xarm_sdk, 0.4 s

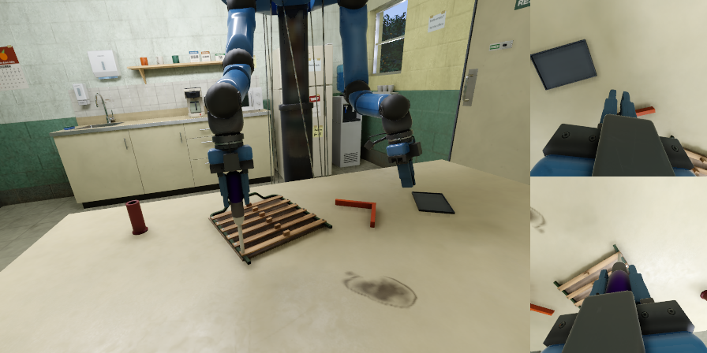R 688 -225 171, 10 2 -99, 18 -98 0, 37. L 522 261 114, 19 18 -96, 70 -71 0, 11. Base. Camera 1224 -130 412, -94 -4 -33, -2 100 -8
right.set_servo_cartesian([688.1, -225.2, 170.5, -180.0, -5.8, 10.4])
right.set_gripper_position(332)
left.set_servo_cartesian([521.8, 261.4, 113.5, 179.8, -15.4, 44.8])
left.set_gripper_position(96)
base.move(0.0, 0.0, 0.0)

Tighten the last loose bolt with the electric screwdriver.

right.set_servo_cartesian([686.7, -225.4, 163.9, -179.9, -5.6, 10.4])
right.set_gripper_position(245)
left.set_servo_cartesian([522.8, 261.1, 113.2, 179.8, -15.3, 44.8])
